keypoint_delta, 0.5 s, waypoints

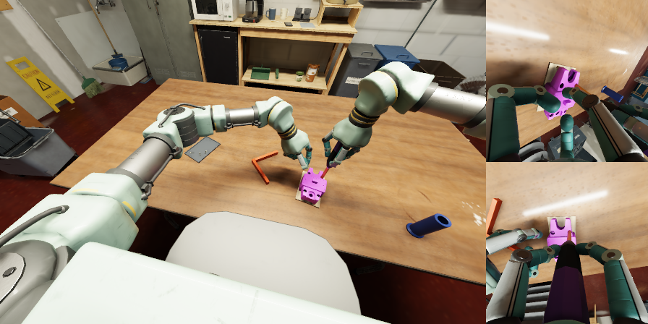R 298 405 347, -2 100 2, 55 2 -84, 26, tips 0 -19 145, 20 12 146, -17 11 145. L 239 471 387, 59 80 -13, 74 -46 49, 10, tips 0 0 147, 16 -9 108, -16 -10 108. Base. Camera 564, 0 77 63, 100 0 0

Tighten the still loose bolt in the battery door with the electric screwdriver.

R502521500507501486491500511t500519490i473484484m525485484 L501501501496501497503497502t500501500i500500501m500500500 B500500500
